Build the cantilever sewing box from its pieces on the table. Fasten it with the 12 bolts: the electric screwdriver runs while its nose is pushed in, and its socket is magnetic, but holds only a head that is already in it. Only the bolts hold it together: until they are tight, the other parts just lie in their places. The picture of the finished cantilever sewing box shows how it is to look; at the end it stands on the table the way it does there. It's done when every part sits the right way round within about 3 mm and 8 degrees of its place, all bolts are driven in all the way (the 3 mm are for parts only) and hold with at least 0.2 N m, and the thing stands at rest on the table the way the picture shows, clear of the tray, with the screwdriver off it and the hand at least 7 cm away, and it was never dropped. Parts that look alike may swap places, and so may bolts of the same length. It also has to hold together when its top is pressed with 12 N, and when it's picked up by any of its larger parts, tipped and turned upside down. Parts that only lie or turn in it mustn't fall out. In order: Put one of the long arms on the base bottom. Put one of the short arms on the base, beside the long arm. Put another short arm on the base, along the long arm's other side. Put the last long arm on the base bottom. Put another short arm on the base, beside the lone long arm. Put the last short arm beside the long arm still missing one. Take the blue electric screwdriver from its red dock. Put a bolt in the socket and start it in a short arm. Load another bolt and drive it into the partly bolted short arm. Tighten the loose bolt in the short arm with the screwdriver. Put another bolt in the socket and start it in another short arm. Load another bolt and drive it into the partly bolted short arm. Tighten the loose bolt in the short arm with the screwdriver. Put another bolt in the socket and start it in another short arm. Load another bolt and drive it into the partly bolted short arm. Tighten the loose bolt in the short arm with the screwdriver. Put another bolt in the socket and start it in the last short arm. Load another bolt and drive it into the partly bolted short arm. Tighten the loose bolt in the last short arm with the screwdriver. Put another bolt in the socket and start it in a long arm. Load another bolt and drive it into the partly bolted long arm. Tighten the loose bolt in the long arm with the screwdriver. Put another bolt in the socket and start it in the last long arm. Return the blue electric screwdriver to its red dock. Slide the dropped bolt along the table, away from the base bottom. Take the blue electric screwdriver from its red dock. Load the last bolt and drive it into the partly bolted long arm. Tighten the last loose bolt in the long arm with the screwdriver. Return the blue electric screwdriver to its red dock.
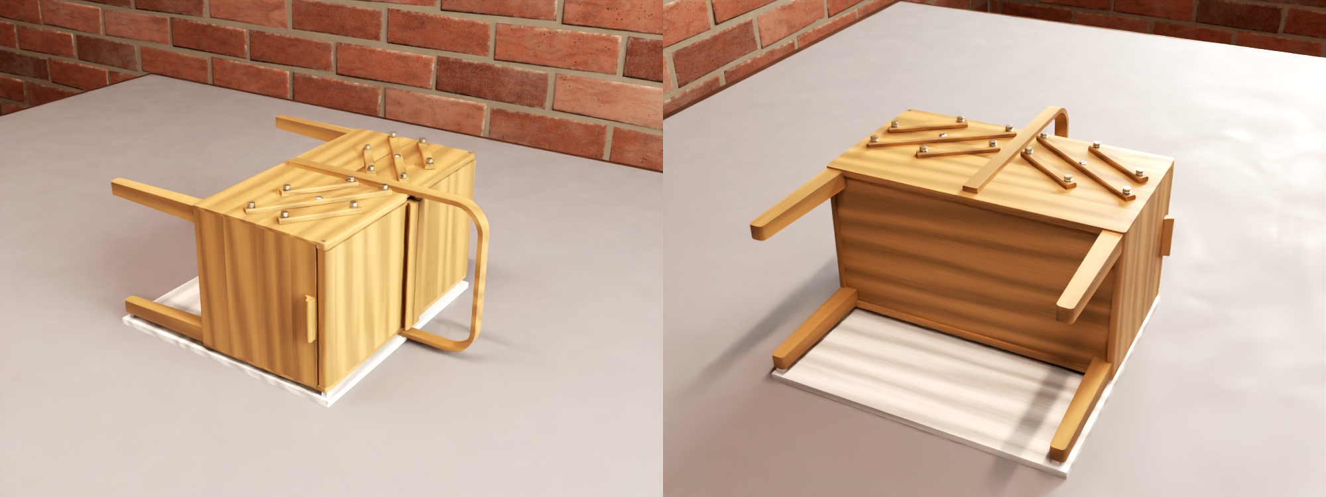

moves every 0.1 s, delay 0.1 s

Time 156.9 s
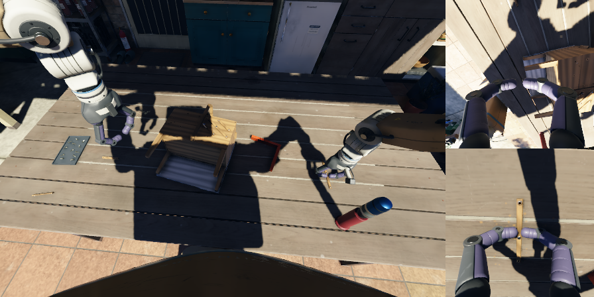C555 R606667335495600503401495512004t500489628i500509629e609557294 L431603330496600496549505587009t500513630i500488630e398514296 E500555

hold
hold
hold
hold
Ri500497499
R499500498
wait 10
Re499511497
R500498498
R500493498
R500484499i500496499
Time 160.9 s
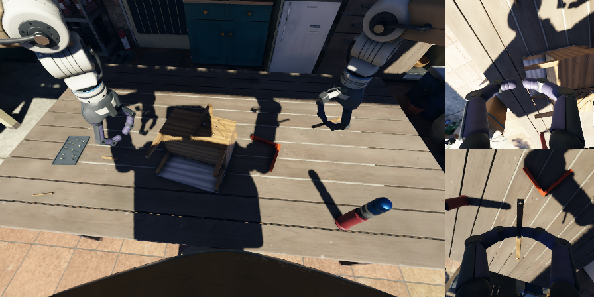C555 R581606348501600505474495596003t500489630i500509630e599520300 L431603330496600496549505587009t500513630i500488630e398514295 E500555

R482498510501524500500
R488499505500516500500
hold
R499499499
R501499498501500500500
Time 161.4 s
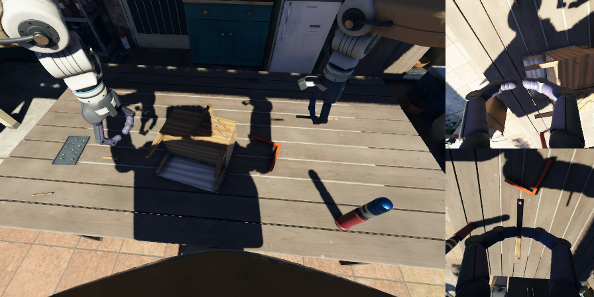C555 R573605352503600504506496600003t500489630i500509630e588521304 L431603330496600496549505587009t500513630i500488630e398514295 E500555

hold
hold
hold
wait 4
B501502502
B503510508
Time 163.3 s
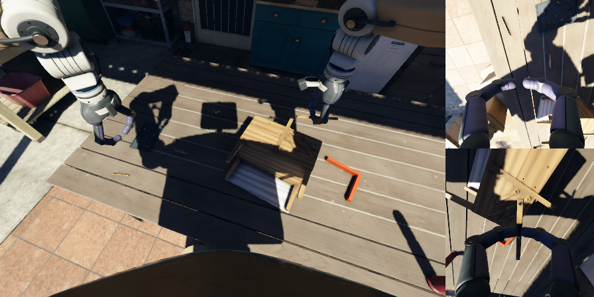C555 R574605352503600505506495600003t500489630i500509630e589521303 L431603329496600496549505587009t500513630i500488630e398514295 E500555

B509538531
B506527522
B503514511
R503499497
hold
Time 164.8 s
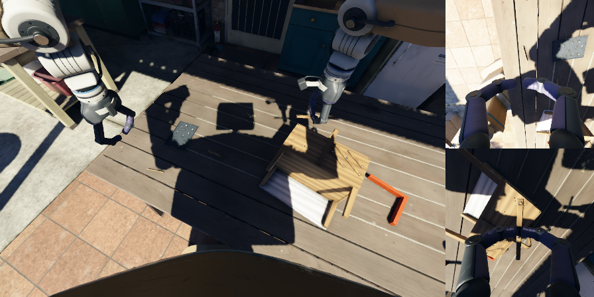C555 R573606352503600505506495600003t500489630i500509630e588522304 L431603330496600496549505587009t500513630i500488630e398514295 E500555

R501515497
R502525497
R503532497
R502532498
R500527498
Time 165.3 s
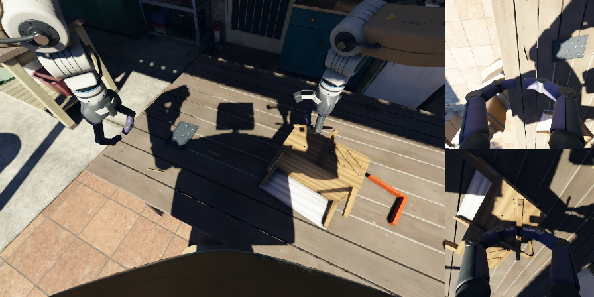C555 R574618352503600504506495600003t500489630i500509630e588528305 L431603330496600496549505587009t500513630i500488630e398514295 E500555

R500520497e495512502
R500513498
R500505498
hold
hold
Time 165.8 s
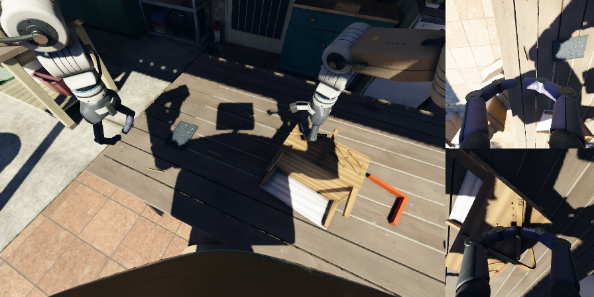C555 R574626352503600505506495600003t500489630i500509630e587533305 L431602330496600496549505587009t500513630i500488630e398513295 E500555

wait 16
R500499497
R501500495
R502501494
R502502493
R501502493
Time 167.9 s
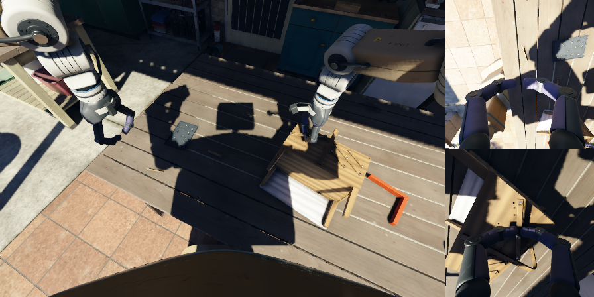C555 R574626351503600505506495600003t500489630i500509630e589533305 L431602330496600496549505587009t500513630i500488630e398514295 E500555

R501502493i500495498
R501502493
R501502495
R501501496i500495497
R501501497
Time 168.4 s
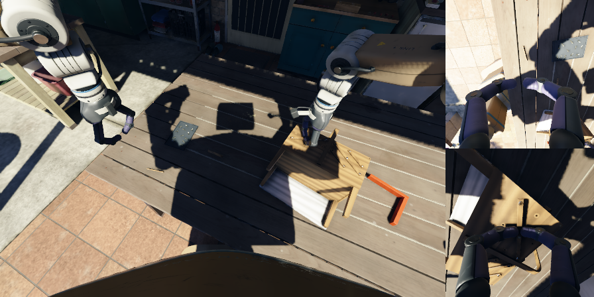C555 R575628349503600505506495600003t500490630i500509631e591534304 L431602330496600496549505587009t500513630i500488630e398514295 E500555

R500501498
R500501498
R500501498
R500498498
hold
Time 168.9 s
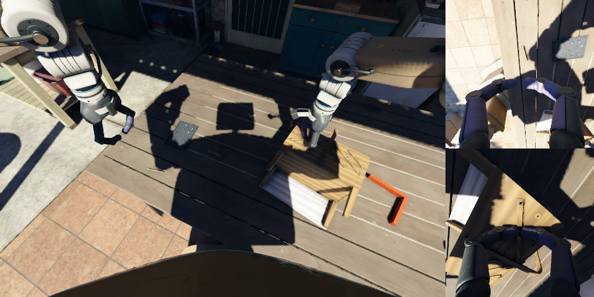C555 R575629349503600505506495600003t500490630i500509630e592534304 L431602330496600496549505587009t500513630i500488630e398514295 E500555

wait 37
R500499499
hold
R499499498
hold
R500499497
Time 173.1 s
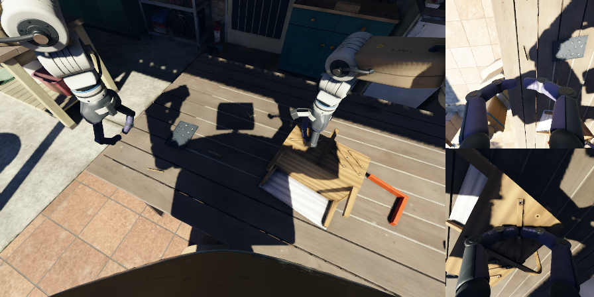C555 R575629349503600505506495600002t500490630i500509630e591534304 L431602330496600496549505587009t500513630i500488630e398514295 E500555

hold
R501499498
hold
hold
R500499498
hold
R500498498
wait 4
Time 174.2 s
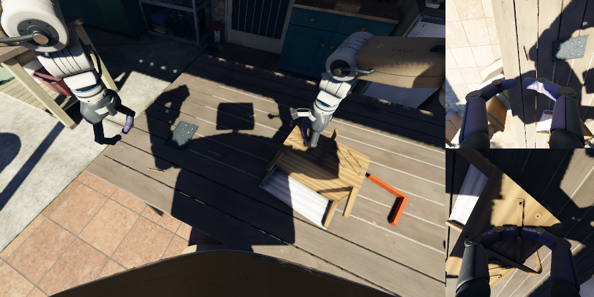C555 R575629349503600505506495600002t500490630i500509630e592534304 L431602330496600496549505587009t500513630i500488630e398514295 E500555

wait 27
Rt500502499
Rt500501499i500498499
Rt500499500i500501500
Rt500497500i500503500
Rt500496500i500504500
Ri500504500
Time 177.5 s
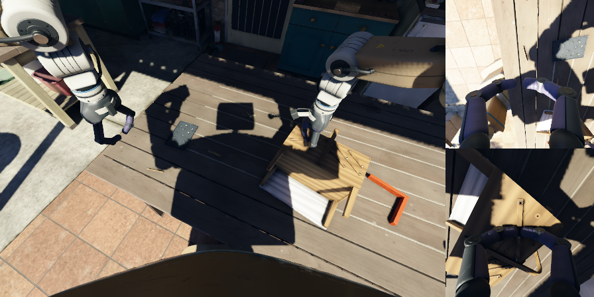C555 R575629349503600505506495600004t500489630i500510630e592534304 L431602330496600496549505587009t500513630i500488630e398514295 E500555

hold
R500499498
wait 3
R500497498
R500496498
R500496498
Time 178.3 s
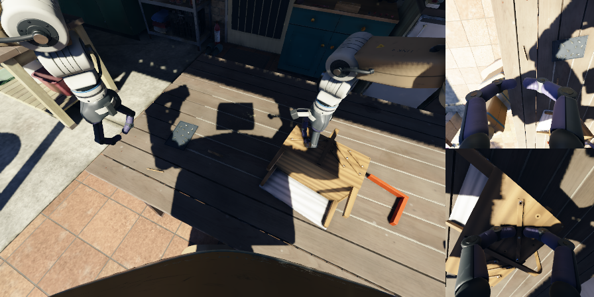C555 R575629349503600505506495600011t500486630i500514630e592534304 L431602330496600496549505587009t500513630i500488630e398514295 E500555

hold
hold
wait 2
R500496498
R500491498
R501485498
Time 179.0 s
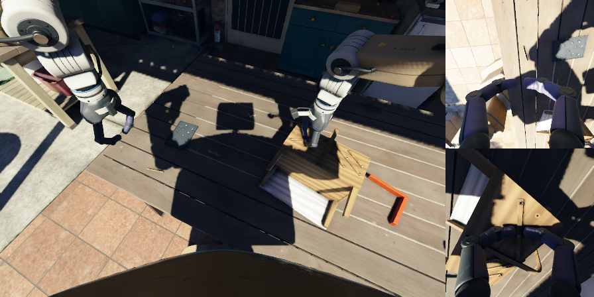C555 R575628349503600505506495600011t500486630i500514630e592534304 L431602330496600496549505587009t500513630i500488630e398514295 E500555

R501480498
R501480498
R500484499
R500490499
hold
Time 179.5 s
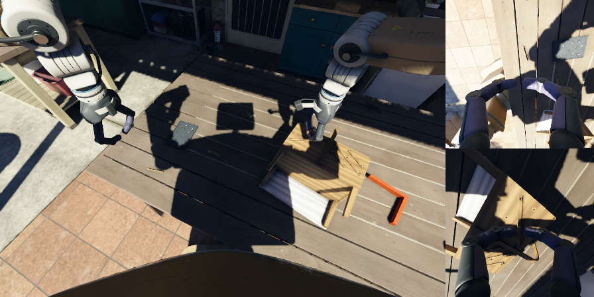C555 R575620349503600505506495600011t500486630i500514630e593529304 L431602330496600496549505587009t500513630i500488630e398514295 E500555

hold
hold
hold
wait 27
R500497498 L500499499500499500500t500506500i500494501
R500491498 L502500504500496500500
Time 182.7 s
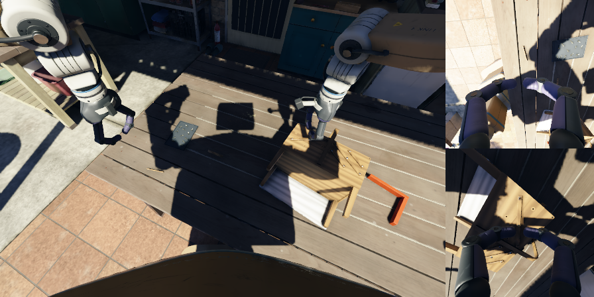C555 R575619349503600505506495600011t500486630i500514630e593528304 L431602330496600496549505587009t500514630i500488630e398514295 E500555

R500482496 L504504510500492500500
R500471489500499500500 L506514517500487500500t500511500i500488500
R499465480500498500500e513471490 L507526520500484500500t500504500i500495500
R500471469500496500500 L505537514501488500500t500510500i500489499
R501479460500495501500 L502545506501493500500
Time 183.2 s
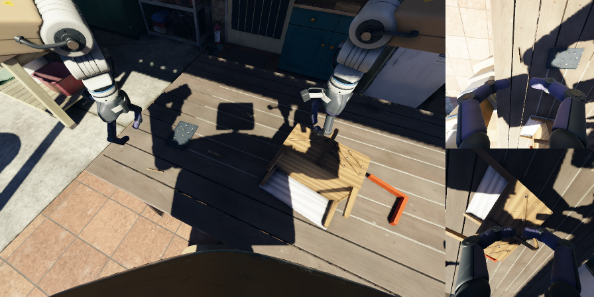C555 R575606342503600506503494600011t500486630i500514630e600518299 L434613338497600495530506595033t500525630i500476631e405521301 E500555

R501489465499496501500 L500547501
R501494475499497500500e510492492 L500550500
R500498487 L500550500
R500498495499499500500 L500548499
L500546498
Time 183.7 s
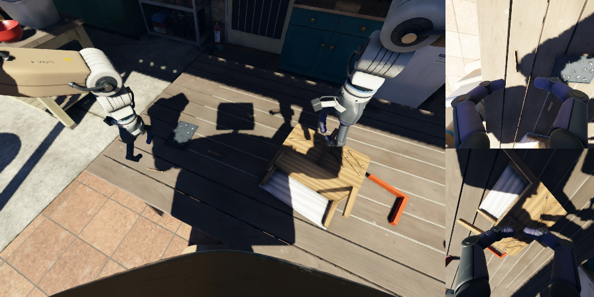C555 R575603332502600506498494600011t500486630i500514630e607514294 L435639339497600494528506596045t500531630i500470630e410538304 E500555

L499540497
L499531497
L500520498
L500509498
L499502499
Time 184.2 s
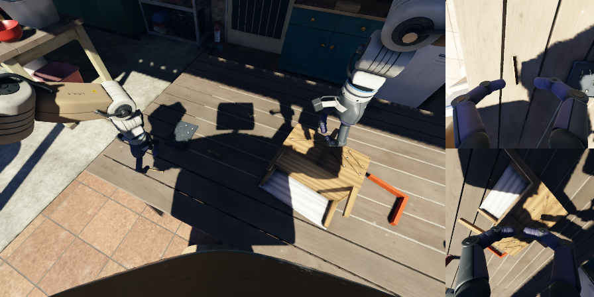C555 R575603332502600505498495600011t500486630i500514630e607514294 L435653338497600495528506596045t500531630i500470630e414548304 E500555

hold
hold
L500498498
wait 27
L500501498
L500506498500499500500
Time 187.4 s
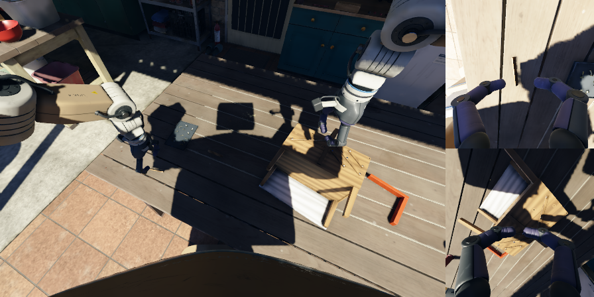C555 R575603332502600505498495600011t500486630i500514630e607514294 L434653338497600495528505596045t500531630i500470630e414549304 E500555

L500511499500498500500
L500514499
L499515499501498500500
L499513499
L500511498
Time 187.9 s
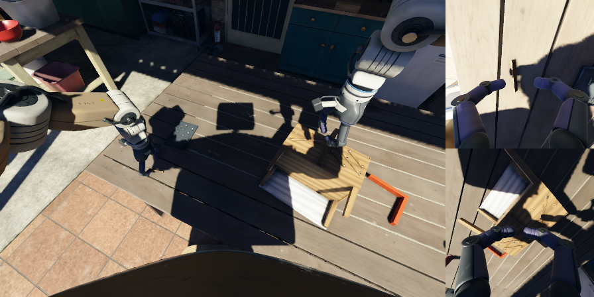C555 R575603332502600505498495600011t500486630i500514630e607514294 L434660339497600495525505597045t500531630i500470630e417555303 E500555

L500510498
L500508498
hold
L499500498
hold
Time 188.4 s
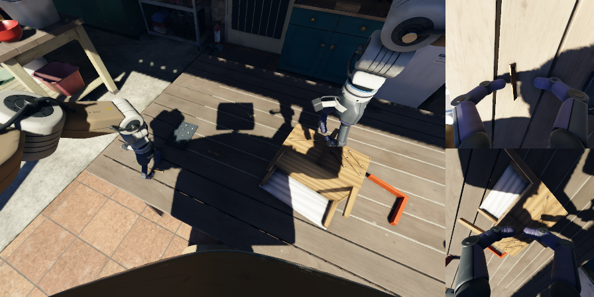C555 R575603332502600505498495600011t500486630i500514630e607514294 L434665339497600496525505597045t500531630i500470630e419558303 E500555

Lt500497500i500501500
Lt500495499i500504499
Lt500494498i500506498
L500499499t500494498i500508498
L500499500t500497499i500504499
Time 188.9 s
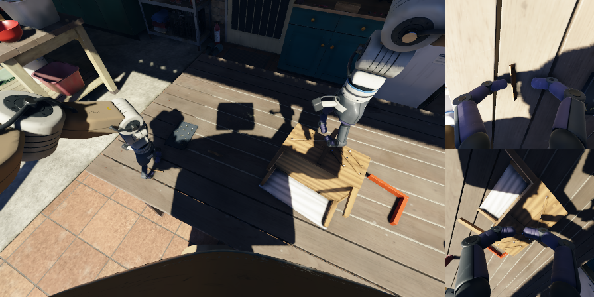C555 R575603332502600505498495600011t500486630i500514630e607514294 L434665339497600496525505597035t500526629i500474629e419558303 E500555

L500499500t500496500i500505499
L500498501t500498500i500502500
Lt500497500i500504500
L500498500t500498500
L499498500t500496499i500504499
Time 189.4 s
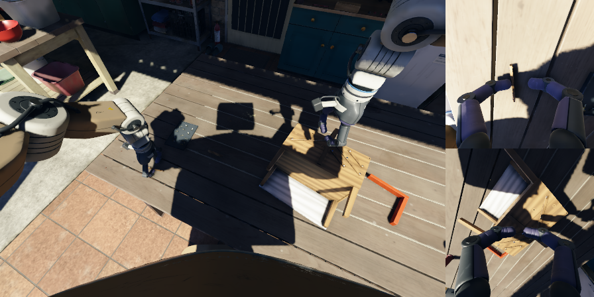C555 R575603332502600505498495600011t500486630i500514630e607514294 L434665340497600496525505597025t500521628i500480628e420558303 E500555

L499498500t500496499i500505499
Lt500496499
L500498498t500498501i500502501
L500498497t500497500i500503500
L500498496t500497500i500504500
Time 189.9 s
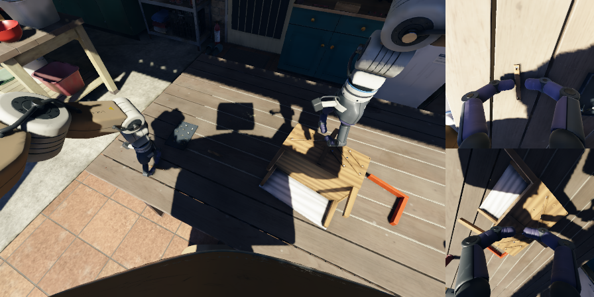C555 R575603332502600505498495600011t500486630i500514630e607514294 L434665340497600496525505597015t500516628i500484628e421559303 E500555

Lt500502502i500498503
hold
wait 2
Li500499500
hold
hold
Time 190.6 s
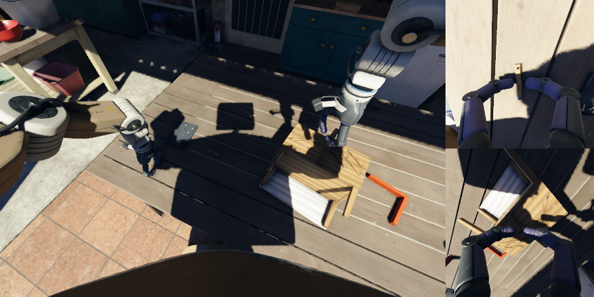C555 R575603332502600505498495600011t500486630i500514630e607514294 L434665340497600496525505597019t500518630i500483631e420558303 E500555

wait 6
L499500498
L499501497t500498499i500502499
Lt500497499i500505498
hold
R499499499
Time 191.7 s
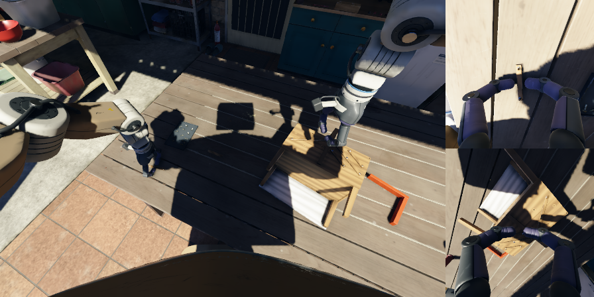C555 R575603332502600505498495600011t500486630i500514630e607514294 L434666339497600496525505597013t500515629i500486629e420559303 E500555

Lt500498500
L500499498i500502500
hold
Lt500498500i500502500
Li500502500
L499499498t500498500
Lt500498500i500502500
hold
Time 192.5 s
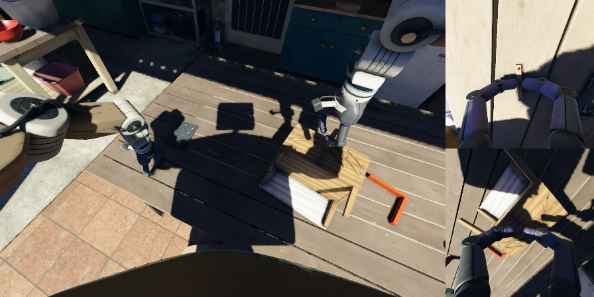C555 R575603332502600505498495600011t500486630i500514630e607514295 L434666339497600496525505597006t500512629i500490629e420559303 E500555

Li500502500
Lt500498500
hold
Li500502499
Li500503499
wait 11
L499494498
L499487498
L499475498t500498499
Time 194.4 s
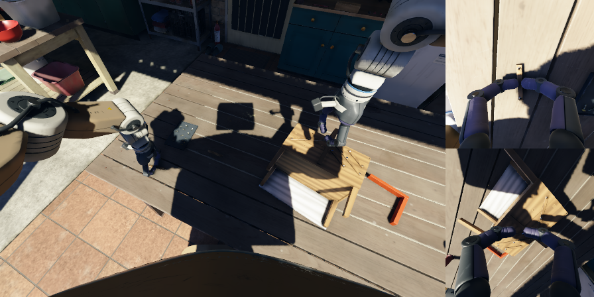C555 R575603332502600505498495600011t500486630i500514630e607514295 L434664339497600496525505597004t500511629i500490630e420558303 E500555

L499465498
L499455498499500500500
L500451498
L500449499
L500448499
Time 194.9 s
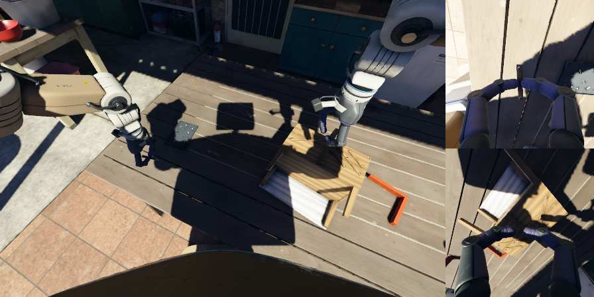C555 R575603332502600505498495600011t500486630i500514630e607514294 L434645339497600496525505597004t500511629i500490630e411545304 E500555

L501447498
L501447497
L500446498499498500500
L500448500499494500500
L504456501499481500500e508472499
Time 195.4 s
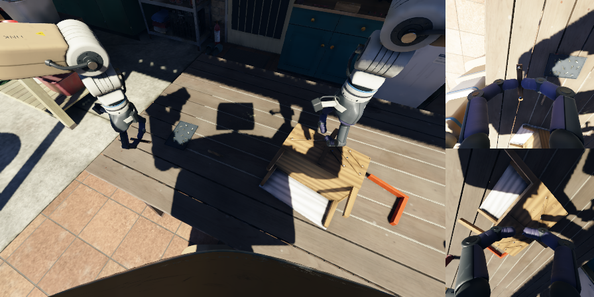C555 R575603332502600505498495600011t500486630i500514630e607514295 L434615340498600496521504598004t500511629i500490630e405525302 E500555

L507467501499468500500e514476500
L509479502499459500500e516485502
L509490501499457501500
L509493502500457500500e514498504
L508496501500461500500
